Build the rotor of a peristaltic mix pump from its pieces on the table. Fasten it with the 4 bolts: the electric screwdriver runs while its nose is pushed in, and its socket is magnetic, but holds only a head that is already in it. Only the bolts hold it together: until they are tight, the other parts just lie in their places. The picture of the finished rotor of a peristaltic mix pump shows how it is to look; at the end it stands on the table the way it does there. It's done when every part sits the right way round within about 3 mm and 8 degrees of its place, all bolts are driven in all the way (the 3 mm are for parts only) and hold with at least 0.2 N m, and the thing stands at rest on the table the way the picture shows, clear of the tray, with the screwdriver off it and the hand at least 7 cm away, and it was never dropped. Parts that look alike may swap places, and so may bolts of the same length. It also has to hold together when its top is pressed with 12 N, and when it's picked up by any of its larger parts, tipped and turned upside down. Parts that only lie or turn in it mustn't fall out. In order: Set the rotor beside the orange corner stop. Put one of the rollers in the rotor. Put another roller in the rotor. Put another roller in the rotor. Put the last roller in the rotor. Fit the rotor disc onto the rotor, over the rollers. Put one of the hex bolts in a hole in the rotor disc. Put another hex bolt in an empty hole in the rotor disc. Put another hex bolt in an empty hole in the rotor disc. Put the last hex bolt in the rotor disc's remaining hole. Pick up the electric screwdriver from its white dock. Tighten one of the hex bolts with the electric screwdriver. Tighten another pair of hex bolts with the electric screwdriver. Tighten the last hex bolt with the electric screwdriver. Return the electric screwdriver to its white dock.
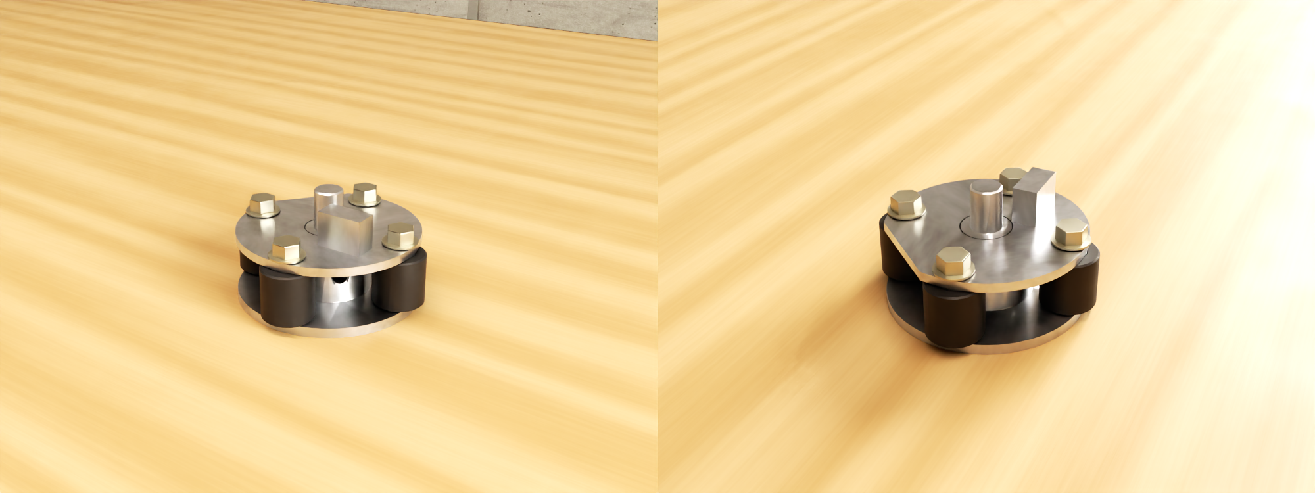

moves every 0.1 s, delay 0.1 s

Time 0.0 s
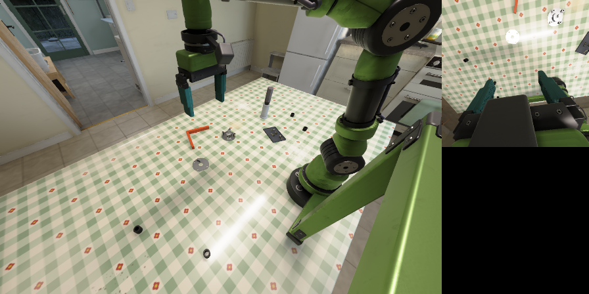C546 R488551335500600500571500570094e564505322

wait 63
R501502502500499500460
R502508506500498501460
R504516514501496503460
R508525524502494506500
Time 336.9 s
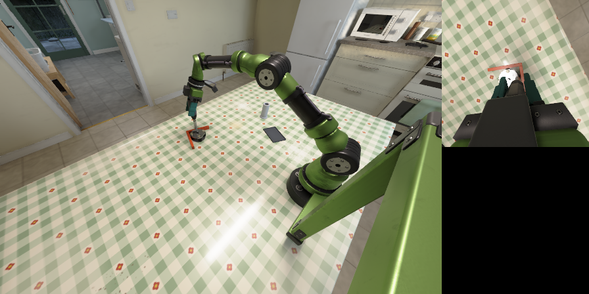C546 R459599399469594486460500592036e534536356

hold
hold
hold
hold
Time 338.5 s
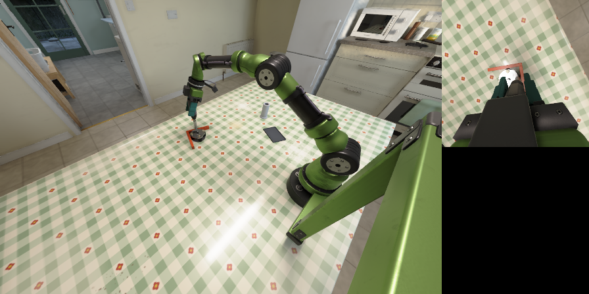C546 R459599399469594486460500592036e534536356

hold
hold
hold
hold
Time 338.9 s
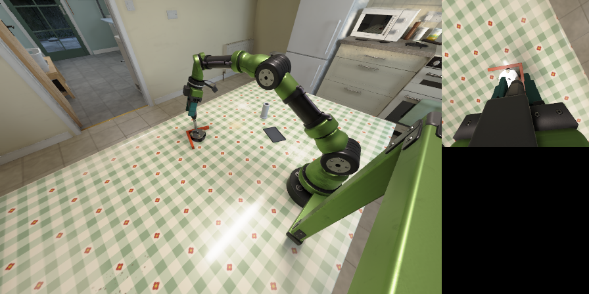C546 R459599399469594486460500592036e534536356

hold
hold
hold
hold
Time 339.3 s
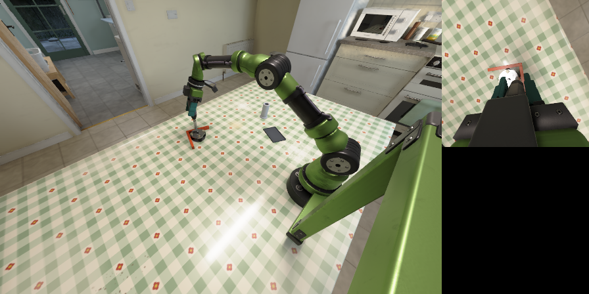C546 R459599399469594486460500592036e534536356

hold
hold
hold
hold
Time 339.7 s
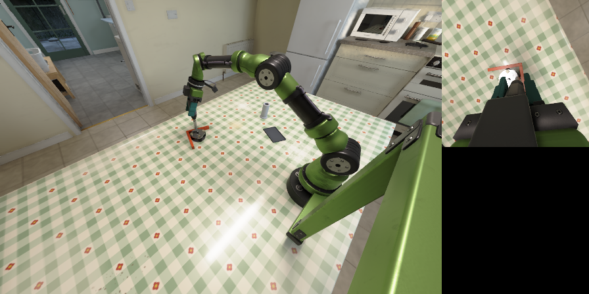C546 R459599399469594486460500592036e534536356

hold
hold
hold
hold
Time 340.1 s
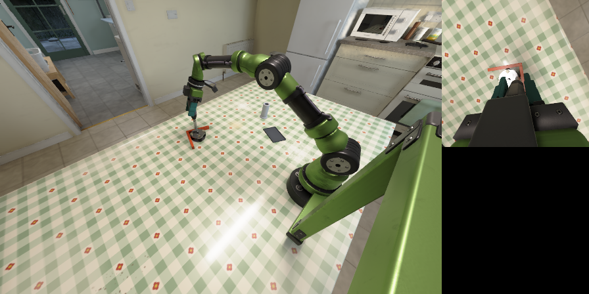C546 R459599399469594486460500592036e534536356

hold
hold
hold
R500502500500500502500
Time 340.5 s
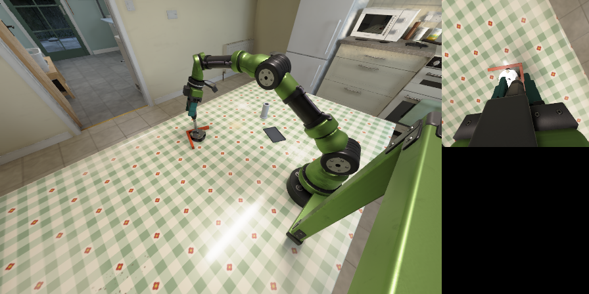C546 R459599399469594486460500592036e534536356

R501500501501501502500
R501500504500501502500
R499501506
R498501506
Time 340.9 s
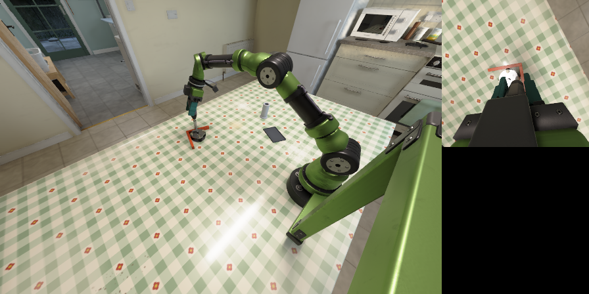C546 R459599400468593485461501592036e535536356

R498500505
R499499505
hold
R500498504502500501500
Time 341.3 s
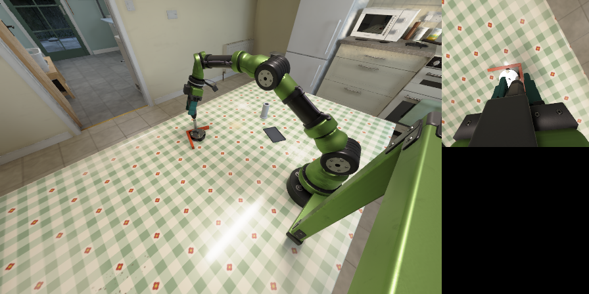C546 R459599401468594485461501592036e534537357

R499497504
R499496504
R500495504
R499494504
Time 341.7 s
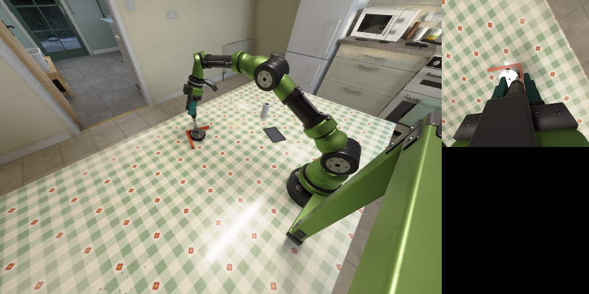C546 R459599401468594484461502592036e534538357

hold
R499494504
R499495504
hold
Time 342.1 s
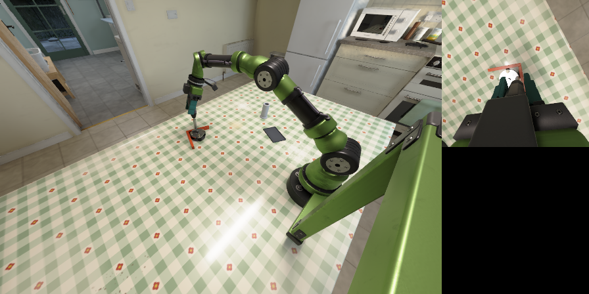C546 R459597401468594484461502592036e534538357

hold
hold
hold
hold
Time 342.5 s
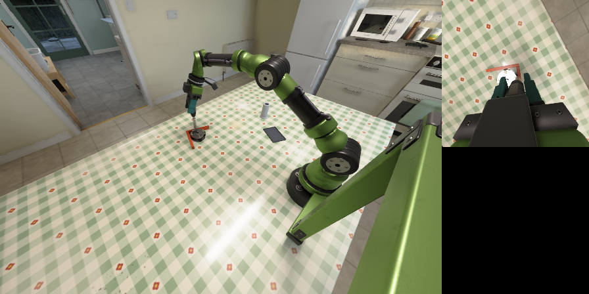C546 R458597402467593487461499592036e534537357

R500499500499500499500
hold
hold
hold
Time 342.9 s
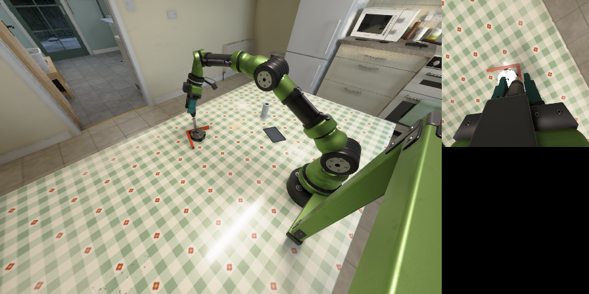C546 R458597402468594486461500592036e534538357

hold
hold
hold
hold
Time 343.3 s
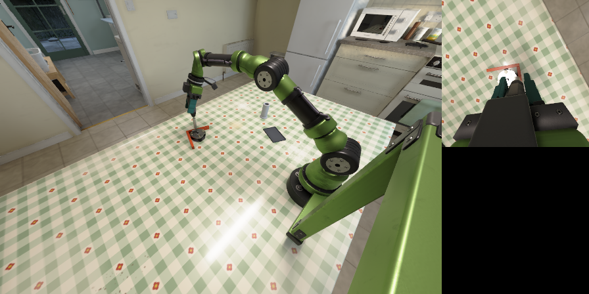C546 R458597402468594486461500592036e534538357

hold
hold
hold
hold
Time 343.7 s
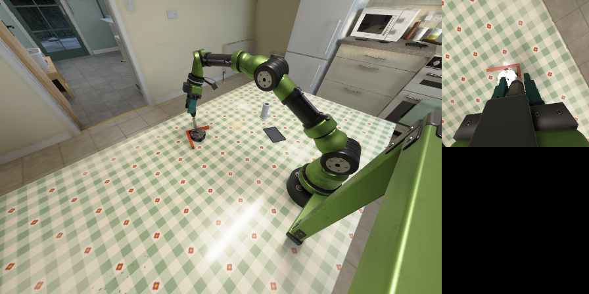C546 R458597402468594486461500592036e534538357

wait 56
R501498500
R500493499
R498489496498500499500
R493489487495501498500
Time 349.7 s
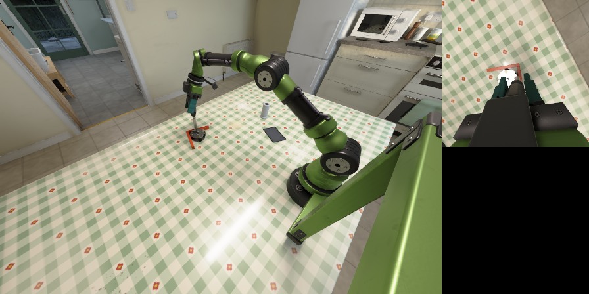C546 R458595401468594485461501592036e534538358

R489492482493501498500
R489495483494501499500
R493499489496501499500
R496503493
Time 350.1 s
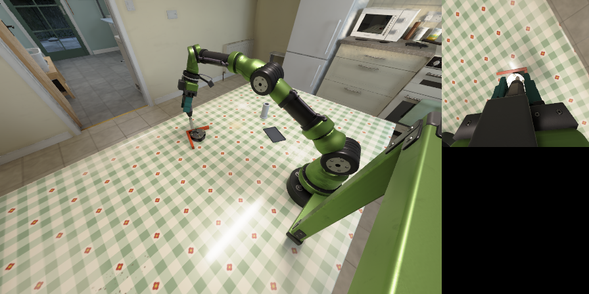C546 R454592395470593478462510592036e531542358

R498506497499500500500
R499506499
R501505499
R501504499
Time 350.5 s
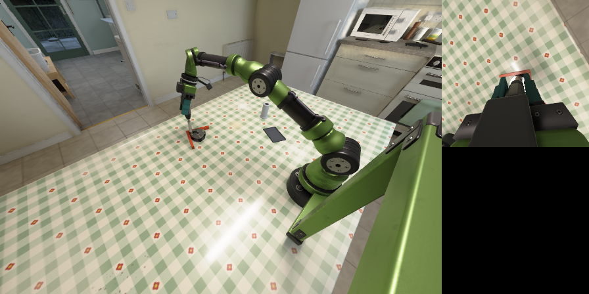C546 R453595393470593477462511592036e531542357

R501503498
R501504498
R500506499
R500507499
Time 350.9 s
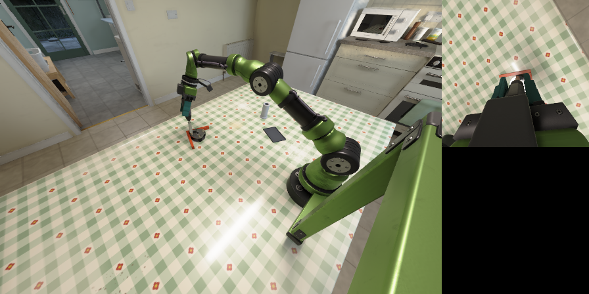C546 R454596393470593477462511592036e531541357

R501508497501500500500
R503507491507499502500e504477480
R504505487511498503500
R503505490
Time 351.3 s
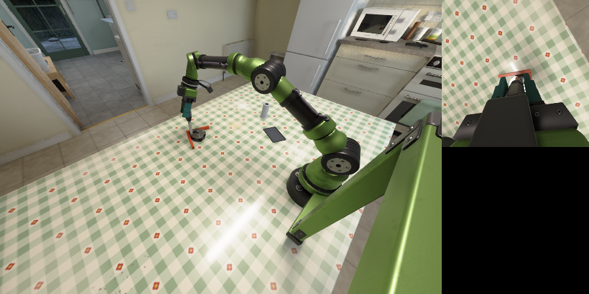C546 R455597391469594484461503592036e533533350

R500505495501499501500
hold
R500506500
hold
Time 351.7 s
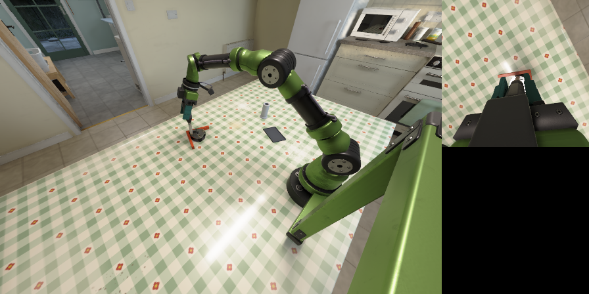C546 R455597389468594487460499592036e534531349

hold
R500503500
hold
hold
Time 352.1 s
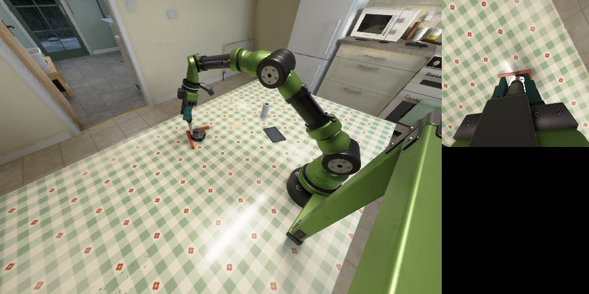C546 R455598389468594487460499592036e534531349

R500502500
hold
hold
hold
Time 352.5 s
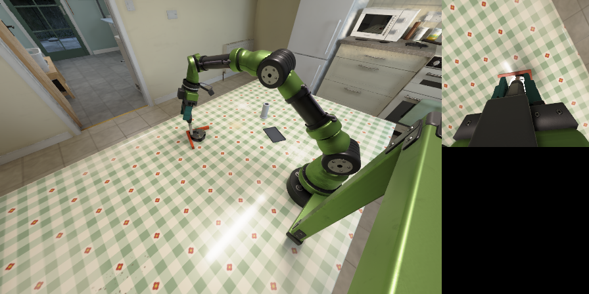C546 R455597389468594487460499592036e534531349

hold
hold
hold
R499502501
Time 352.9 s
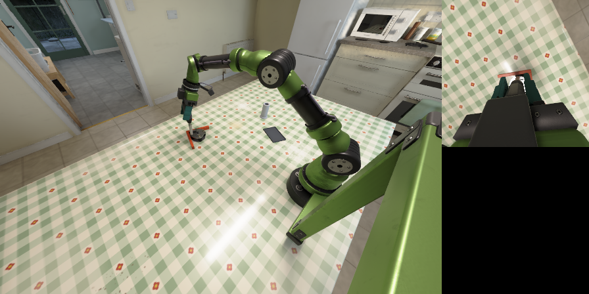C546 R455597389468594487460499592036e534531349

R499500503
R498498505
R497498509
R496499512
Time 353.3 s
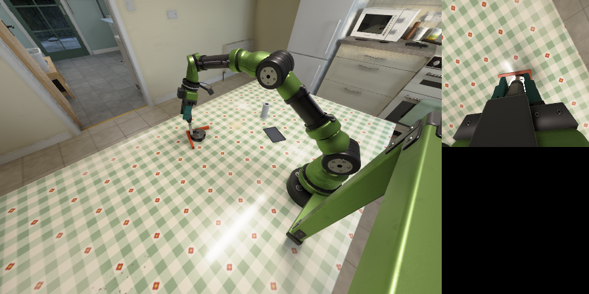C546 R455597390468594485460501592036e533534350

R496499516
R498499519
R500499522
R504499516
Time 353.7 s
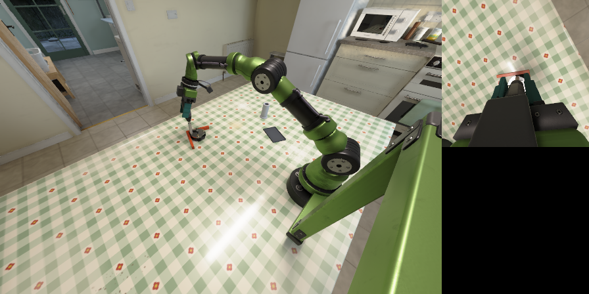C546 R453597395468593485460501592036e532538354

R509500512
R512501509
R512501507
R510502505
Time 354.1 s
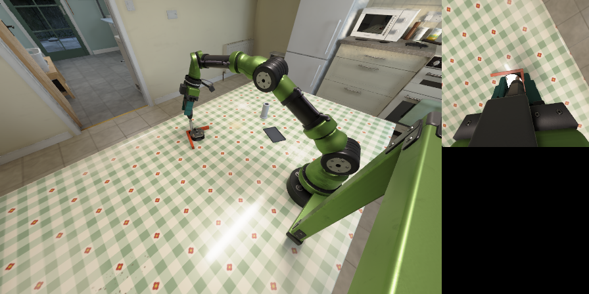C546 R456597398466593485460500592036e534536355

hold
R504504503
R503506504
R503507504
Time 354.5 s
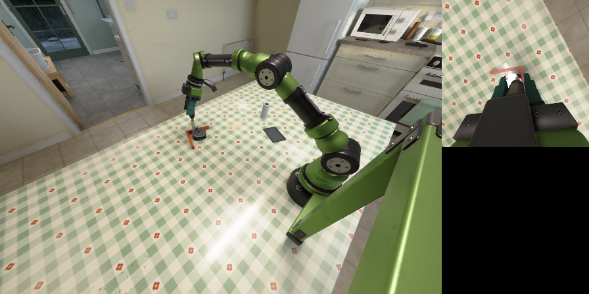C546 R457597398466593485460500592036e534536355

hold
hold
R503505504
R503506504
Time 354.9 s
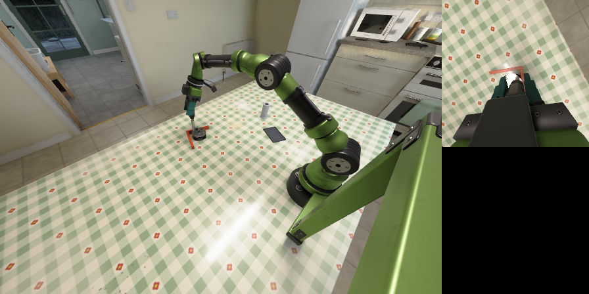C546 R457598398466593485460500592036e534536355

hold
hold
hold
hold
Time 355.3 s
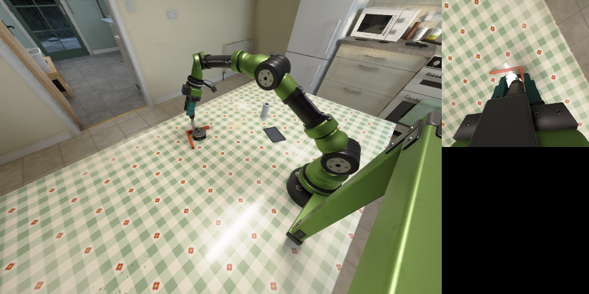C546 R457598399466593485460500592036e534536355

R503506503
hold
R504505503
R504505503
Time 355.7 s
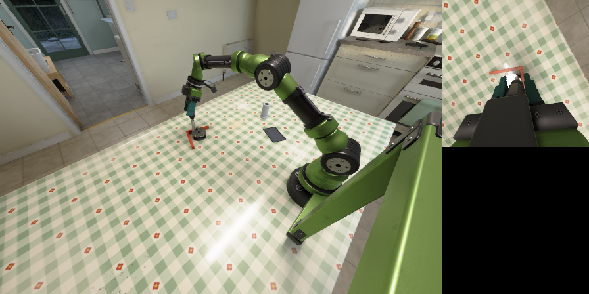C546 R457598398466593485460500592036e534536355

R504506503
hold
hold
R504506503
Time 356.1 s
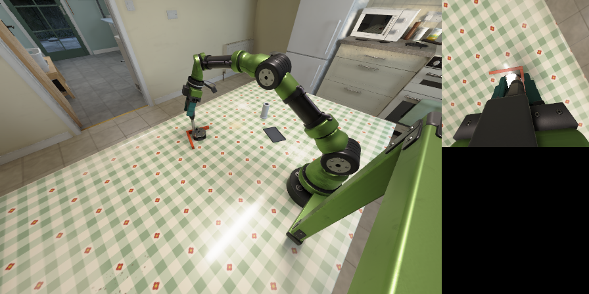C546 R457599398466593485460500592036e534535355

hold
R504506503
hold
R503506504
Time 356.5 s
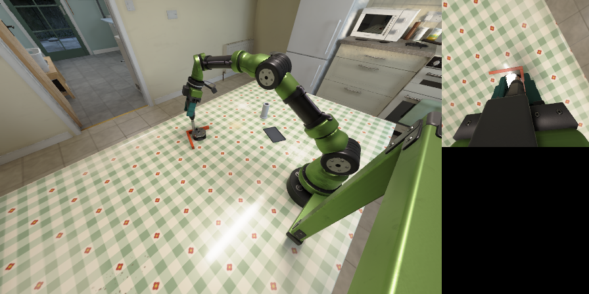C546 R457599398466593485460500592036e534535355

hold
hold
hold
hold
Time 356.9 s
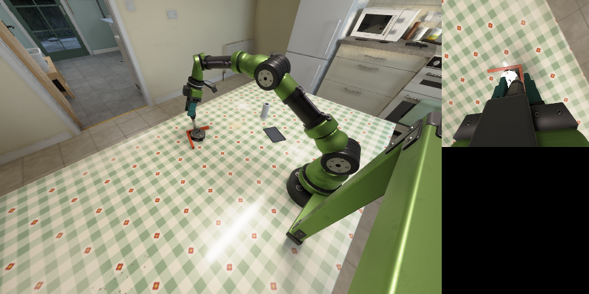C546 R459599399469594486459500591037e534537355

hold
hold
hold
hold
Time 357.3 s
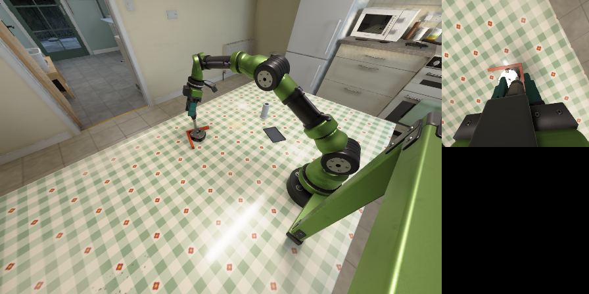C546 R459599399469594486460500592037e533536355

hold
hold
hold
hold
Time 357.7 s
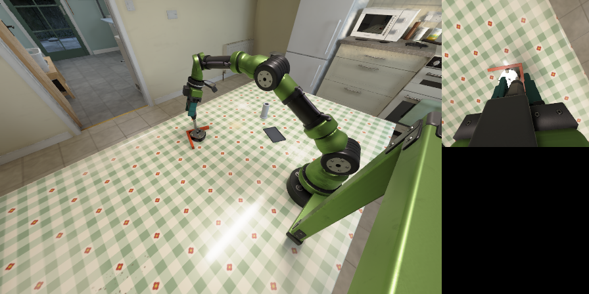C546 R458599399469594486460500592037e533536355

hold
hold
hold
hold
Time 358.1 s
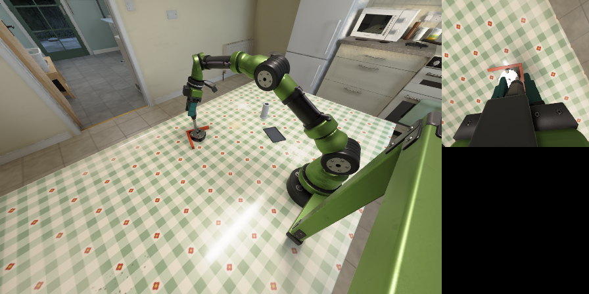C546 R458599399469594487460500592037e533536355

hold
hold
hold
hold
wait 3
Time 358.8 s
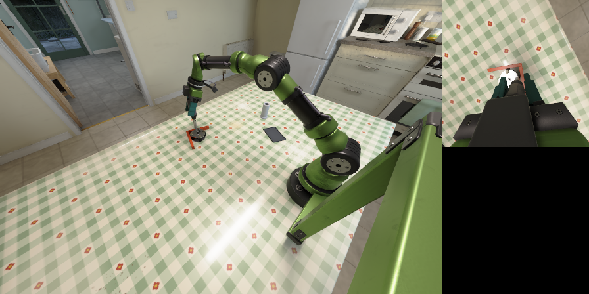C546 R458599399469594487460500592037e533536355

hold
hold
hold
hold
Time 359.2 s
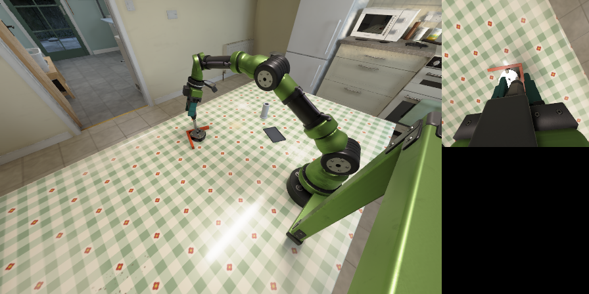C546 R458599399469594487460500592037e533536355

hold
hold
hold
hold
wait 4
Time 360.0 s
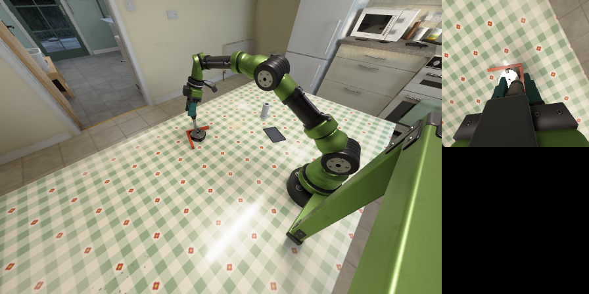C546 R458599399469594487460500592037e534536355

hold
hold
hold
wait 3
R500501500
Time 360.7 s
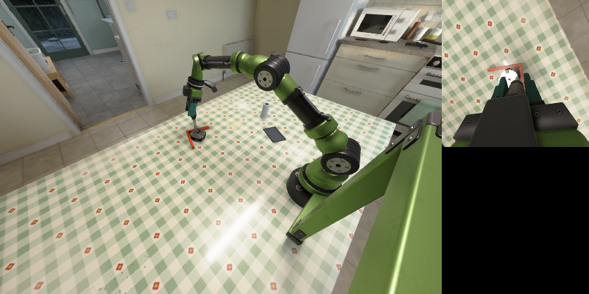C546 R458599399469594487460500592037e534536355

R502498502
R501498504
R500500507500501500500
R499499506
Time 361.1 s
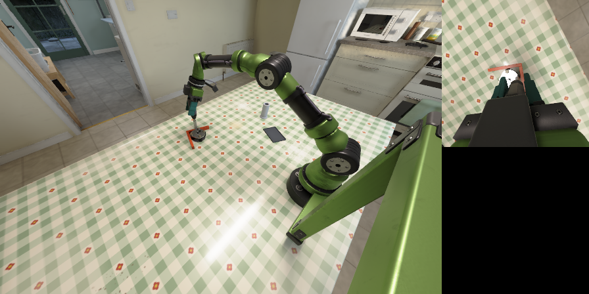C546 R459598400468594485460501592037e534537356

R500499505501500500500
R500498503
R499497503
hold
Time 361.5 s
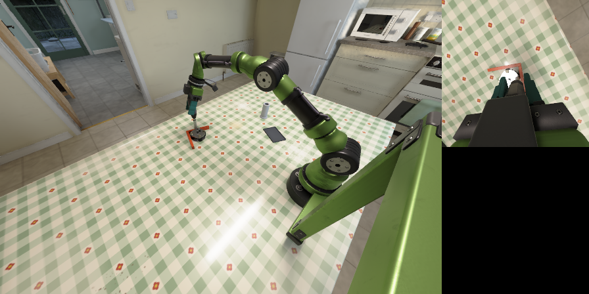C546 R459598401468594484460502592037e534538357

R499496503
R498496503
R498495504
R499494504
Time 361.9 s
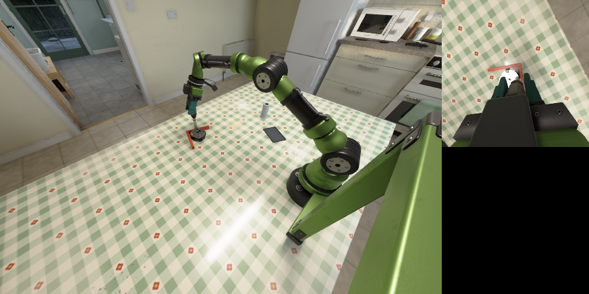C546 R458598401469594484461503592037e533539357

hold
R499493503
R499494504
hold
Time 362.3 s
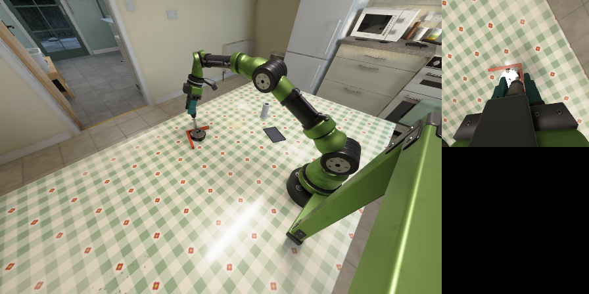C546 R458597401469594484460502592036e533539357

R500498500
hold
hold
hold
